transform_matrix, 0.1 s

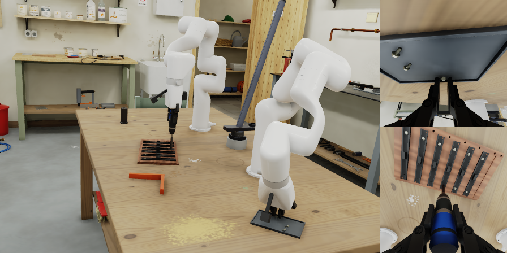R 355 18 167, 1 0 -100, 0 -100 0, 31. L 216 665 32, -39 -30 -87, 61 -79 0, 13. Camera 873 1490 560, -37 -89 -27, -93 36 7
right matrix: 1.000 0.000 0.007 0.355 0.000 -1.000 -0.003 0.018 0.007 0.003 -1.000 0.167; gripper: 0.031
left matrix: 0.689 0.608 -0.395 0.216 0.529 -0.794 -0.301 0.665 -0.496 -0.001 -0.868 0.032; gripper: 0.013

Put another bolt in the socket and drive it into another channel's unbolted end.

right matrix: 1.000 -0.001 -0.001 0.353 -0.001 -1.000 -0.010 0.016 -0.001 0.010 -1.000 0.160; gripper: 0.000
left matrix: 0.688 0.608 -0.397 0.214 0.527 -0.794 -0.303 0.663 -0.500 -0.001 -0.866 0.031
